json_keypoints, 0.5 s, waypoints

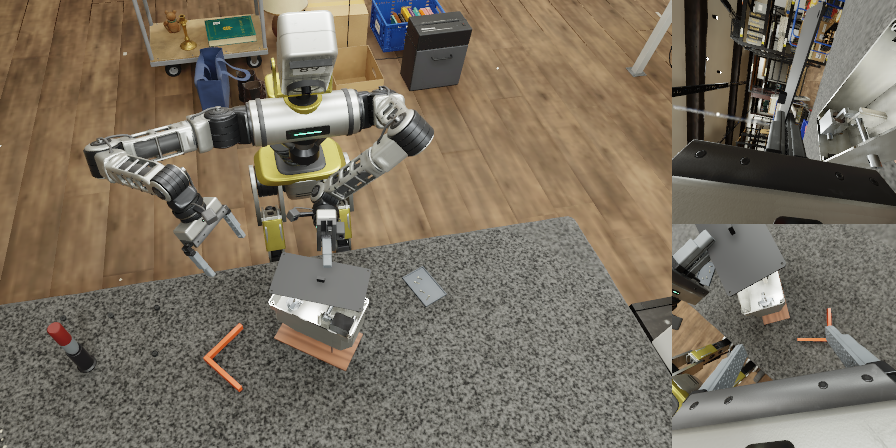R 427 -253 335, 32 39 -86, 77 -64 0, 110. L 482 -24 299, 98 -18 0, 0 1 -100, 1. Base. Camera 1125 -171 1316, -59 15 -79, 21 98 3
{"right": {"points": [389.0, -299.3, 438.9, 377.1, -211.3, 335.4, 477.2, -294.2, 334.9]}, "left": {"points": [364.3, -2.8, 299.8, 482.4, -24.1, 288.7, 482.4, -24.3, 310.0]}, "base": [0.0, 0.0, 0.000]}

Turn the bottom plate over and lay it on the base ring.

{"right": {"points": [388.7, -299.2, 439.1, 376.9, -211.1, 335.5, 477.0, -294.1, 335.1]}, "left": {"points": [362.9, -8.8, 298.8, 481.1, -30.0, 289.5, 481.0, -30.1, 309.5]}}
